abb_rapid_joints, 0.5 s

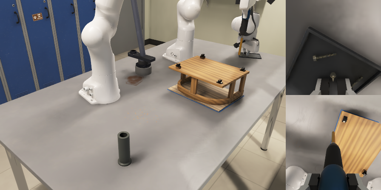R joints 31 21 21 84 -9 76 42, 509 135 388, 3 0 -100, 18 -98 1, 34. L joints -47 26 -2 143 4 12 5, 356 710 16, 0 0 -100, -84 54 0, 10. Camera 939 -1093 620, -58 67 -47, 76 65 0
T_ROB_R: MoveAbsJ [30.8,21.0,21.3,83.7,-8.7,75.9,42.3], vmax, fine, tool0;
T_ROB_R: g_MoveTo 34.3;
T_ROB_L: MoveAbsJ [-47.2,25.8,-1.8,142.6,3.8,11.5,4.9], vmax, fine, tool0;
T_ROB_L: g_MoveTo 10.2;

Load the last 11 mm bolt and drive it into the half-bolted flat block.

T_ROB_R: MoveAbsJ [31.1,21.1,21.4,83.1,-8.6,76.5,42.6], vmax, fine, tool0;
T_ROB_R: g_MoveTo 0.3;
T_ROB_L: g_MoveTo 0.2;
